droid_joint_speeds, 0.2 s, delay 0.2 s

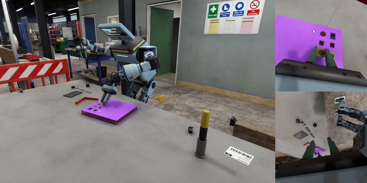R joints 123 83 -67 110 -55 96 124, 405 -367 295, 3 50 -86, -100 -1 -4, 42. L joints 119 56 -110 98 36 -54 -96, 659 375 67, 70 19 -69, 27 -96 0, 27. Torso joints 361. Base. Camera 1273 1349 523, -66 -68 -32, -71 70 0

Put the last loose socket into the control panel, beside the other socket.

[0.00, 0.00, 0.00, 0.00, 0.00, 0.00, 0.00, 0.62, -0.04, 0.01, 0.01, 0.00, -0.06, 0.04, 0.06, 1.00, 0.000, 0.000, 0.000, 0.00]
